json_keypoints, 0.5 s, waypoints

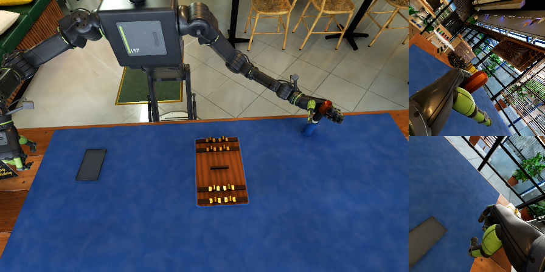R 523 -379 192, -1 0 -100, 99 17 -1, 25, tips 16 19 106, 17 74 107, 6 43 74, -10 40 66, -21 39 60. L 393 704 170, 100 -2 5, -1 -99 -15, 96, tips 15 12 123, 21 -104 125, 4 -106 125, -13 -107 121, -28 -104 102. Base. Camera 860 226 824, -53 0 -85, 4 100 -2
{"right": {"points": [523.8, -379.9, 311.7, 501.1, -383.1, 191.9, 545.0, -375.8, 191.6], "thumb": [16.2, 19.3, 106.1], "index": [16.6, 74.4, 107.2], "middle": [6.3, 43.3, 74.4], "ring": [-10.1, 40.1, 66.3], "little": [-21.3, 39.1, 59.8]}, "left": {"points": [273.1, 706.4, 164.9, 392.1, 646.4, 162.0, 393.8, 761.1, 179.0], "thumb": [15.2, 12.3, 123.0], "index": [20.9, -104.3, 124.7], "middle": [4.2, -106.0, 125.0], "ring": [-12.5, -107.0, 121.4], "little": [-28.1, -104.2, 102.3]}, "base": [0.0, 0.0, 0.000]}

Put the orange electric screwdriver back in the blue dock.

{"right": {"points": [523.4, -379.7, 312.0, 500.9, -383.0, 192.1, 544.4, -375.7, 191.9], "thumb": [16.1, 19.4, 106.5], "index": [16.6, 74.4, 107.1], "middle": [6.3, 43.3, 74.5], "ring": [-10.1, 40.0, 66.4], "little": [-21.2, 38.6, 59.2]}, "left": {"points": [201.0, 708.8, 169.7, 320.1, 649.0, 167.0, 321.6, 763.8, 183.9], "thumb": [15.0, 11.5, 122.9], "index": [21.0, -105.1, 124.9], "middle": [4.3, -106.2, 125.0], "ring": [-12.5, -107.2, 121.3], "little": [-28.1, -104.4, 102.4]}, "base": [0.0, 0.1, 0.000]}
